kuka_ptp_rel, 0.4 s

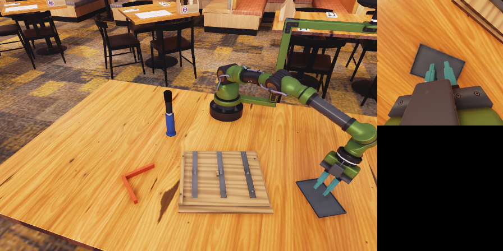R joints -44 69 23 38 -72 101 59, 425 407 50, 21 -28 -94, -50 -85 14, 22. Camera 1059 164 720, -75 -26 -60, -31 95 -2

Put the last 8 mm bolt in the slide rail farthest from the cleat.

PTP_REL {A1 -0.17, A2 1.00, A3 1.34, A4 -1.42, A5 2.98, A6 -3.74, A7 13.98}
